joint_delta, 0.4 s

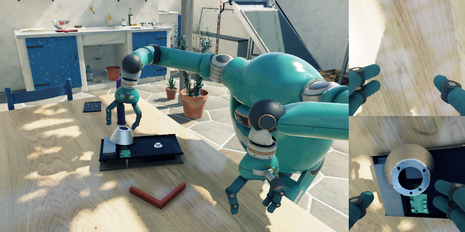R joints 104 79 -64 107 87 -87 -102, 550 -260 134, 21 -2 -98, -89 42 -20, 78, tips 0 -52 146, 12 44 147, -12 42 147. L joints 103 95 -68 116 -78 88 25, 456 330 132, 0 0 -100, 94 -35 0, 69, tips 0 44 146, 12 -42 146, -12 -43 146. Torso joints 366. Base. Camera 892 681 590, -48 -78 -39, -86 52 1

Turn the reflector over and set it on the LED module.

R469542508590501518546472t500514500i500482500m500488500 L500500500500499500500501t500500500i500500500m500500500 B500500500
